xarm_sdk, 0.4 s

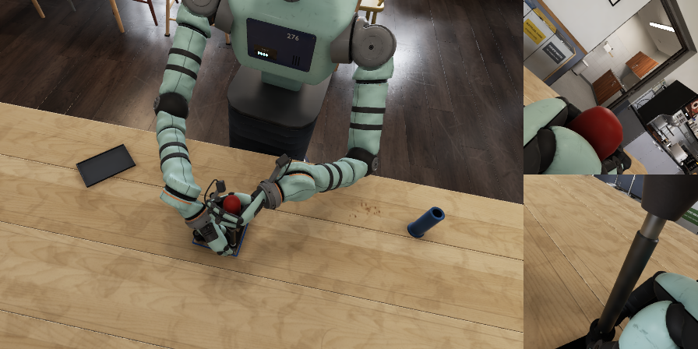R 599 50 804, -27 34 -90, 79 61 -1, 4, tips 13 28 105, 13 52 105, 6 37 56. L 607 9 1015, 21 -97 13, -98 -20 9, 0, tips 12 -39 101, 17 -36 102, 4 -38 102. Base. Camera 846 158 1554, -53 -12 -84, -32 94 7
right.set_servo_cartesian([599.3, 50.4, 803.8, -179.5, -26.0, 127.3])
right.set_gripper_position(44)
right.move_thumb(12.6, 27.8, 104.7)
right.move_index(12.9, 51.9, 105.1)
right.move_middle(5.8, 37.2, 56.1)
left.set_servo_cartesian([607.3, 9.0, 1014.6, 34.1, -81.0, 67.7])
left.set_gripper_position(0)
left.move_thumb(11.7, -38.8, 100.5)
left.move_index(17.3, -36.5, 102.5)
left.move_middle(3.9, -37.7, 102.3)
base.move(0.0, 0.0, 0.0)

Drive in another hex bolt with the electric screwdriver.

right.set_servo_cartesian([599.8, 50.9, 802.9, -179.5, -26.0, 127.3])
right.set_gripper_position(0)
right.move_thumb(13.1, 35.7, 102.5)
right.move_index(13.9, 45.4, 103.2)
right.move_middle(5.7, 37.2, 56.0)
left.set_servo_cartesian([607.1, 9.5, 1011.2, 34.2, -80.8, 67.6])
left.move_thumb(22.6, -61.7, 87.6)
left.move_index(14.4, -9.5, 81.2)
left.move_middle(4.1, -30.6, 97.8)
base.move(0.0, -0.1, 0.0)
